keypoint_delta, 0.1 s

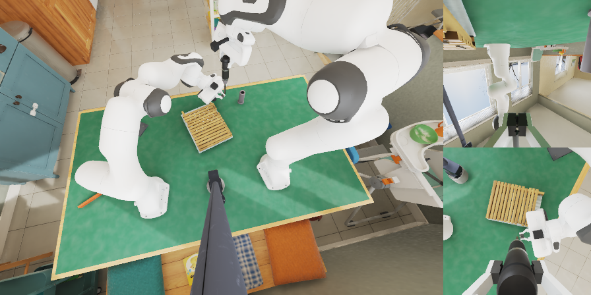R 18 494 618, -31 92 -25, -63 0 78, 36. L 2 748 637, 77 10 -62, 63 -4 78, 3. Camera 887, 0 93 36, 100 0 0

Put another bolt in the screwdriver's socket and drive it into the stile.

R501507513478501529523501473 L507502501504494506499493498
